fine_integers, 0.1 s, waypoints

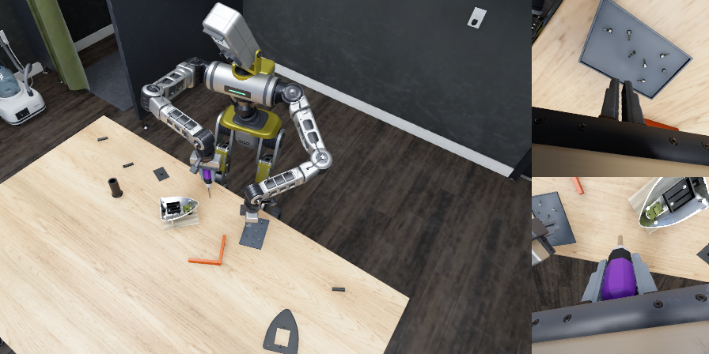R 452 19 1005, -1 1 -100, 18 -98 -1, 32. L 471 203 817, -1 -9 -100, 92 39 -4, 6. Base. Camera 1345 524 2222, -62 -19 -76, -35 94 5
45189,1907,100547,-31177,-2862,138,3177,47119,20255,81717,17116,25786,-1241,600,0,0,0

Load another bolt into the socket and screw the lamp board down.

45211,1960,100686,-31254,-2705,117,2183,46543,22387,81317,20276,23987,-152,800,-16,7,-4
